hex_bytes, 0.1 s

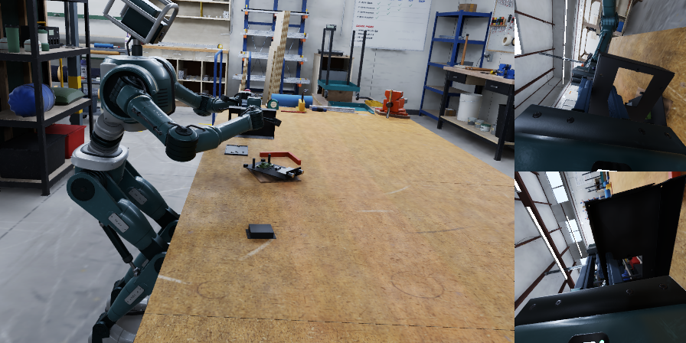R 3 290 1702, -1 0 100, 0 100 0, 22. L -30 304 1724, 1 2 -100, -1 100 2, 28. Base. Camera 511, 2 30 95, 100 -6 0

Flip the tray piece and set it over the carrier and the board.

7FD7F9786800800800CCF8047FF7EB800800800FFF800800800
